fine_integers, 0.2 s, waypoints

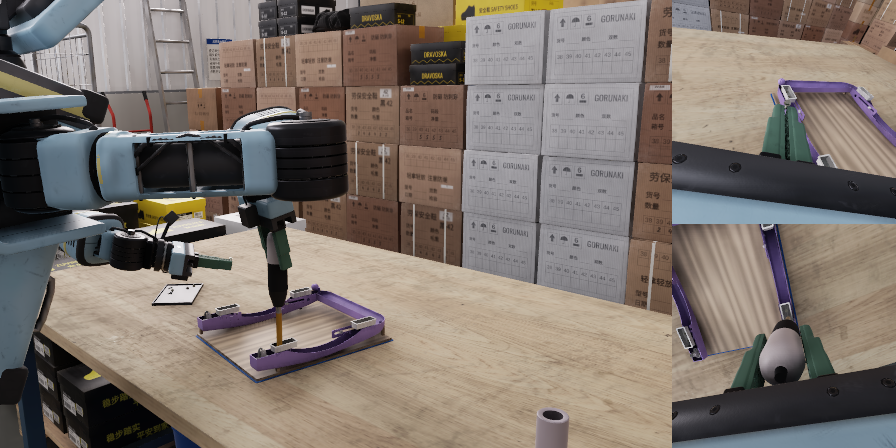R 440 -226 211, 21 -3 -98, -16 -99 -1, 35. L 528 76 124, 84 -49 -23, -50 -87 0, 2. Base. Camera -234 -1089 514, 67 71 -22, 72 -69 -2
43960,-22563,21060,31044,-2454,3261,3539,52827,7553,12354,21613,-5748,17138,162,0,0,0

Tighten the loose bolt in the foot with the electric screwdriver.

44053,-22516,21260,31019,-2453,3226,0,52815,7563,12349,21608,-5736,17138,0,-6,0,1
